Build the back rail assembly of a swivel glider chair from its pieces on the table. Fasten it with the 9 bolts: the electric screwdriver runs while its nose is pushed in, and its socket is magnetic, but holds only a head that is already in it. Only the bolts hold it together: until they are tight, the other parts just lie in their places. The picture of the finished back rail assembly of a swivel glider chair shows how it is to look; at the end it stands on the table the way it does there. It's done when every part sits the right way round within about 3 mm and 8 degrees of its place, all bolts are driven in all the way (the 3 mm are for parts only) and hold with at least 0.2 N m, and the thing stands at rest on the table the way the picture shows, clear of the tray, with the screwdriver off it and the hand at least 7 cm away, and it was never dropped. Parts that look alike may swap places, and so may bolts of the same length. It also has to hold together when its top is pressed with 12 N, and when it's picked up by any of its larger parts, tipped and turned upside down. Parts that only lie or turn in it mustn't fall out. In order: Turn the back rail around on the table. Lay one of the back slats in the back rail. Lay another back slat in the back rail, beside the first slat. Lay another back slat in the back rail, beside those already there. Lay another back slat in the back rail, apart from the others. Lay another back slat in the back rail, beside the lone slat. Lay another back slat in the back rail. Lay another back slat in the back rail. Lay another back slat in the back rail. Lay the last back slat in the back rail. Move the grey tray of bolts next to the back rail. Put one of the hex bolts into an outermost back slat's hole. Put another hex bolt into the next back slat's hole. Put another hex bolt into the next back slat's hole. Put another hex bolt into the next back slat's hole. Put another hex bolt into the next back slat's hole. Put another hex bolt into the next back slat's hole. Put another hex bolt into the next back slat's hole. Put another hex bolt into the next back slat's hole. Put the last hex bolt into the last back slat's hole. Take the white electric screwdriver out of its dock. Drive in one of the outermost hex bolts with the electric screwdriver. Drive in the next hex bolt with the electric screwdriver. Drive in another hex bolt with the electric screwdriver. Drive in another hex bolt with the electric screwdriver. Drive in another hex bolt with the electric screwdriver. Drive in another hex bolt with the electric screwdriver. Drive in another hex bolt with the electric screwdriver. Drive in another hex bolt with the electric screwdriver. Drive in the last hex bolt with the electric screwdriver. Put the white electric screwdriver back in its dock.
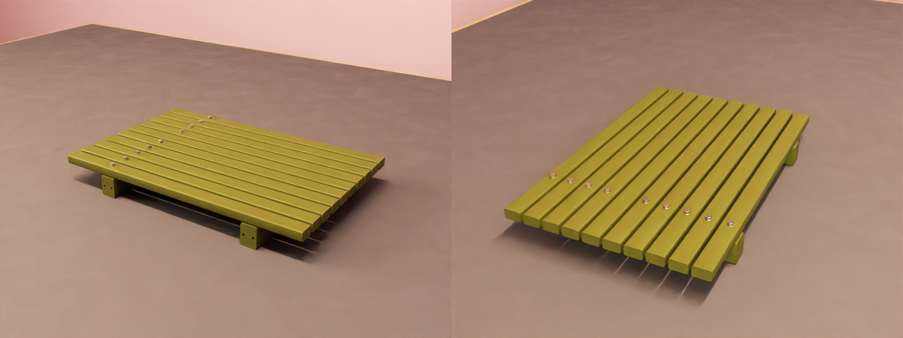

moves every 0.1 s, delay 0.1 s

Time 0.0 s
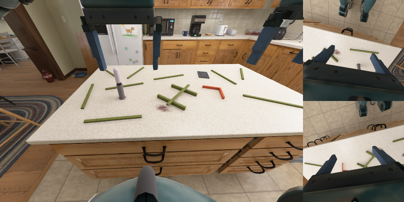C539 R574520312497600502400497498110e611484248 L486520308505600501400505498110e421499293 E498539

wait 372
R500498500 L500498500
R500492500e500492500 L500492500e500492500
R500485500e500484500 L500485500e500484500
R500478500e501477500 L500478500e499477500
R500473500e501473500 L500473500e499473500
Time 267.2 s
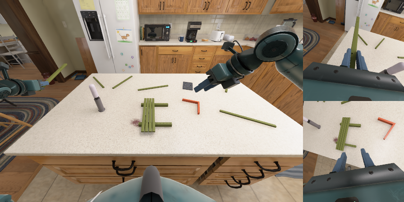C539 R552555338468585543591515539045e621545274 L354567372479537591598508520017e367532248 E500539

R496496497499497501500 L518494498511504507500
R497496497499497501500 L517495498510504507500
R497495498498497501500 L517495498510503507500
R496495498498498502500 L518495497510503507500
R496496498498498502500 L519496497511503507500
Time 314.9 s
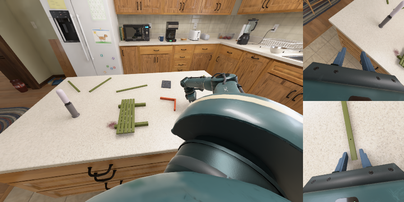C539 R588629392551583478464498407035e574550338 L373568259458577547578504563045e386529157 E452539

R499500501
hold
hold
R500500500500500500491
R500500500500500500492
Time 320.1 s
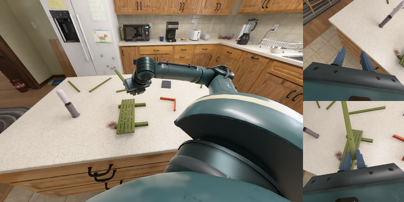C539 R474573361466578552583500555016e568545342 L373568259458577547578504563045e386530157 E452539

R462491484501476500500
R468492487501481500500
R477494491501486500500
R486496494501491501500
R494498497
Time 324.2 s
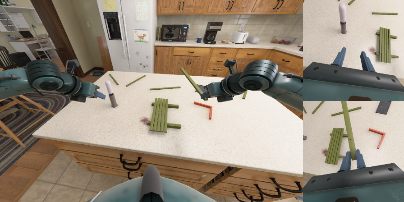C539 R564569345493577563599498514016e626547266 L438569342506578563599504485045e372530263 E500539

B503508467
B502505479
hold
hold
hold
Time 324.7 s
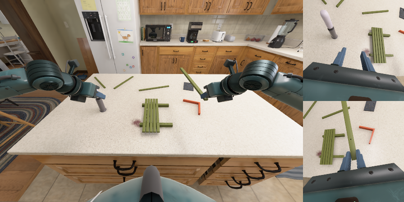C539 R564569345493577563599498514016e626547266 L438569342506578563599504485045e372530263 E500539

hold
hold
hold
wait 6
R496503500
R492507499499501500500
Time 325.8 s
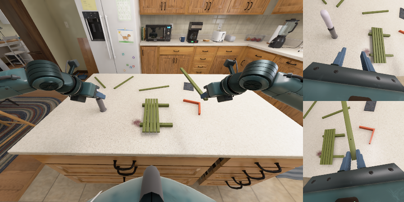C539 R564569345493577563599498514016e626547266 L438569342506577563599504485045e372530263 E500539

R484513497498502500500
R476519496497502500500
R469524495496502499500
R465527495496503499500
R463528495496503500500
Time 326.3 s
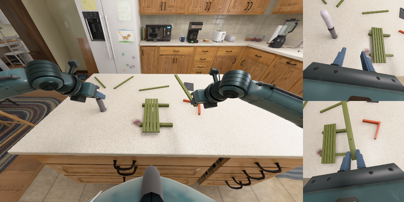C539 R552579343496581559599498510016e620551274 L438569342506577563599504485045e372530263 E500539

R463529495497503500500
R463529496498503500500
R463530496498503500500
R464531495499503500500
R466531495500502500500
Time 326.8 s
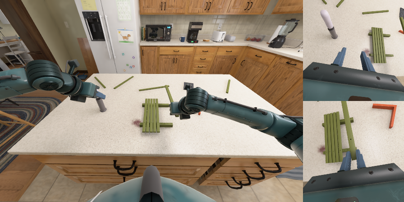C539 R532595340500584554600498504016e605560288 L438569342506577563599504485045e372530263 E500539

R471529496500502500500
R477528497
R486528499500501500500
R494527500
R498523500
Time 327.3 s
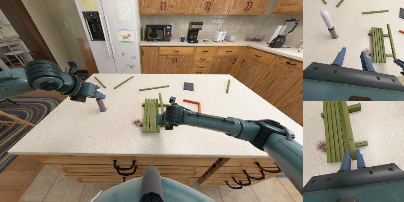C539 R520610339502584554600498501016e593570293 L438569342506577563599504485045e372530263 E500539

R499518500
R500513500
R500509499
R500505499
hold
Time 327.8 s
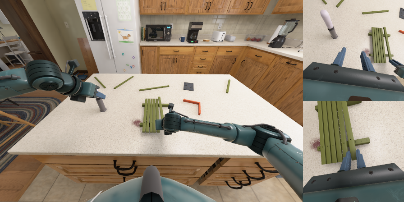C539 R520618339501584554600498501016e592573291 L438569342506577563599504485045e372530263 E500539

hold
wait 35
R500501500
R500503500
R500505500
R500505500
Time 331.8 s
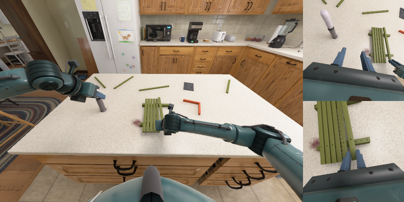C539 R520619339501584554600498501016e592574291 L438569342506577563599504485045e372530263 E500539

R500506500
R499505500
R499504500
R500504499
R501504499
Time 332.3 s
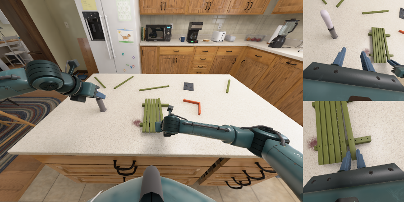C539 R520622339502584554600498501016e592575290 L438569342506577563599504485045e372530263 E500539

R501503500
R500503500
R500503500
R500503500
hold
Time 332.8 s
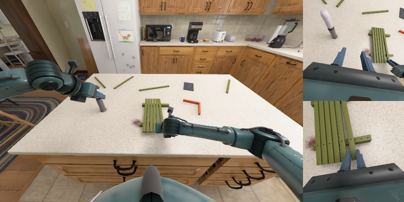C539 R520624339501584555600498501016e592576290 L438569342506577563599504485045e372530263 E500539

hold
R500501499
hold
hold
R500501500
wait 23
R501501500
R502501500
R502501500499500500515
R502501500499501500504
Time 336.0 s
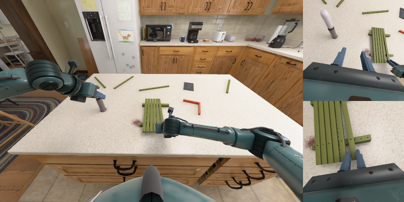C539 R520624339501584555600498501017e592576290 L438569342506577563599504485045e372530263 E500539

R501499500500501500500
R500498500
R499497500
R499495500
R500493500
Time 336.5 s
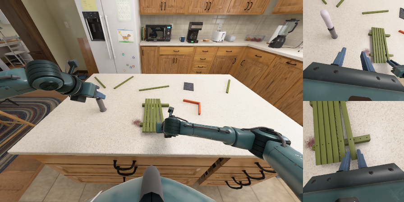C539 R520623338502584554600498500020e592576290 L438569342506577563599504485045e372530263 E500539

R500492501
R501493500500501500500
R503494498500503500500
R507496498500504500500
R510499499
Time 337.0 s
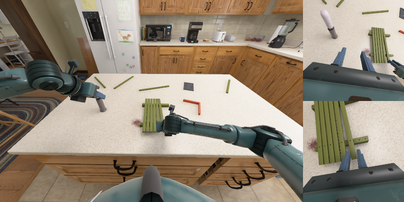C539 R521620338503584554600498497020e593574290 L438569342506577563599504485045e372530263 E500539

R514501500
R517502500
R515503499
R509506499
R504509500
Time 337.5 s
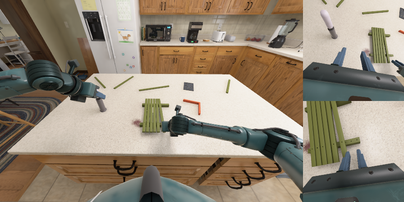C539 R529620338504584554600498496020e598573287 L438569342507577563599504485045e372530263 E500539

R500510500
R498508500
R494504500
R492501500
R492500500
